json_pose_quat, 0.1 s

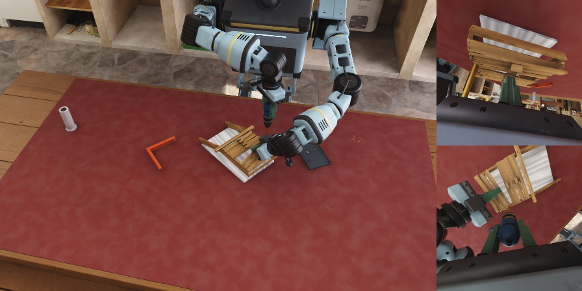R 486 68 253, 0 0 -100, -77 -64 0, 36. L 551 32 110, -41 -61 -68, 83 -56 1, 0. Base. Camera 1561 153 1241, -65 -17 -74, -22 97 -3
{"right": {"position": [0.486, 0.068, 0.253], "rotation": [0.001, -0.905, 0.425, -0.002], "gripper": 0.036}, "left": {"position": [0.551, 0.032, 0.110], "rotation": [0.189, 0.811, 0.429, -0.351], "gripper": 0.000}, "base": [0.000, 0.000, 0.000]}

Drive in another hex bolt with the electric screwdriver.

{"right": {"position": [0.488, 0.068, 0.248], "rotation": [0.000, -0.905, 0.426, 0.000], "gripper": 0.026}, "left": {"position": [0.550, 0.034, 0.096], "rotation": [0.180, 0.813, 0.432, -0.346]}}
